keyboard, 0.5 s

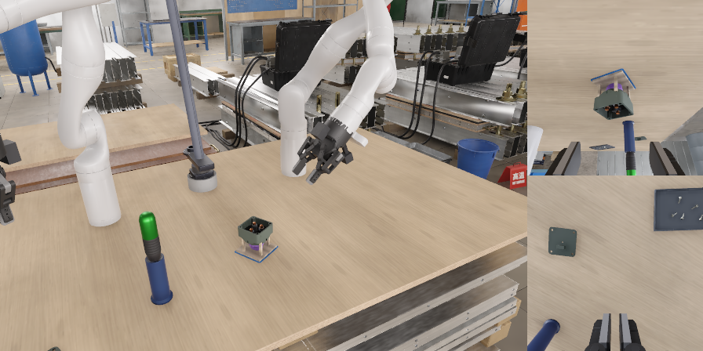R -492 345 615, 0 100 0, -84 0 54, 7. L 93 417 895, -63 71 -32, 45 0 -89, 60. Camera 605, -1 43 90, 100 3 0

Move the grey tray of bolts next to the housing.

R> a105 f22 s44 q1
